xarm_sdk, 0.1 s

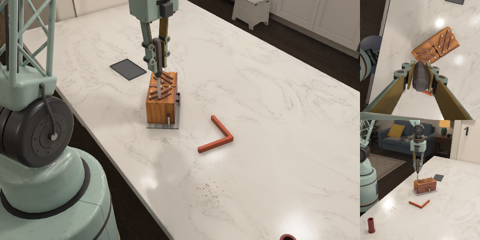R 509 -109 254, 2 0 -100, 87 -50 1, 28. Base. Camera -384 -426 822, 73 20 -65, 26 -97 0
arm.set_servo_cartesian([508.6, -108.9, 253.6, 179.1, -0.7, 60.3])
arm.set_gripper_position(137)
base.move(0.0, 0.0, 0.0)

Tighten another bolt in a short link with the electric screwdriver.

arm.set_servo_cartesian([508.2, -109.0, 250.5, 179.4, -0.6, 60.2])
arm.set_gripper_position(1)
base.move(-0.1, -0.1, 0.0)
